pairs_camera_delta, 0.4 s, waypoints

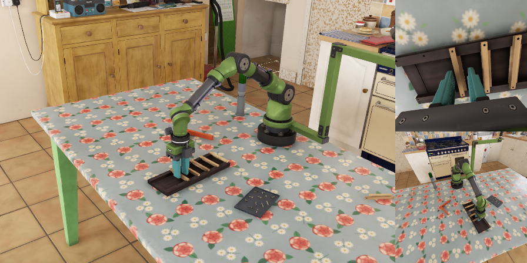R -60 148 1504, 0 91 42, 74 -28 61, 27. Camera 814, 2 -90 -43

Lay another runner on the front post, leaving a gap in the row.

position x=+74 y=-41 z=-36 rotation rx=+0.0 ry=-5.1 rz=-2.3
